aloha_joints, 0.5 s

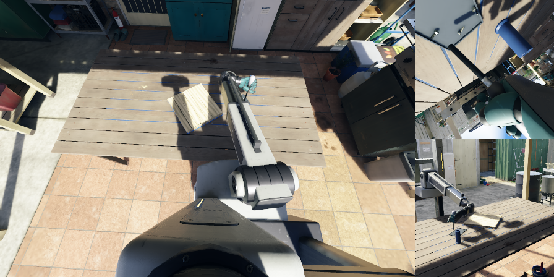R joints -8 71 194 -75 -94 1, 640 -133 152, -58 -81 1, 74 -54 -40, 0, tips 36 64 102, 19 32 74, 5 29 74, -8 26 69, -19 27 70. Torso joints 690. Base. Camera 10 173 884, 36 1 -93, 3 -100 0
[-0.136, 1.235, 0.194, -1.302, -1.640, 0.018, 0.00, 0.036, 0.064, 0.102, 0.019, 0.032, 0.074, 0.005, 0.029, 0.074, -0.008, 0.026, 0.069, -0.019, 0.027, 0.070, 0.690, 0.000, 0.000, 0.000]

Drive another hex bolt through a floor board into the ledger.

[-0.133, 1.245, 0.183, -1.294, -1.399, -0.282, 0.00, 0.034, 0.066, 0.101, 0.019, 0.031, 0.073, 0.005, 0.029, 0.074, -0.009, 0.029, 0.051, -0.018, 0.028, 0.048, 0.690, 0.000, 0.000, 0.000]
